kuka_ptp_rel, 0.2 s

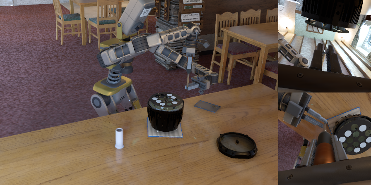R joints 119 7 -97 60 117 -101 29, 492 -22 344, 0 1 -100, 43 -90 -1, 31. L joints 62 21 -59 58 143 -80 93, 495 -12 205, -34 -94 -6, 94 -34 0, 10. Torso joints 350. Base. Camera 1213 -1585 991, -50 75 -44, 82 57 2

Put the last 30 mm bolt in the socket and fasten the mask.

R: PTP_REL {A1 0.30, A2 -0.30, A3 0.22, A4 -0.68, A5 0.10, A6 -0.54, A7 -0.21}
R: GRIP(0.0)
L: PTP_REL {A1 0.03, A2 0.06, A3 0.04, A4 -0.12, A5 0.03, A6 -0.17, A7 -0.04}
L: GRIP(9.6)
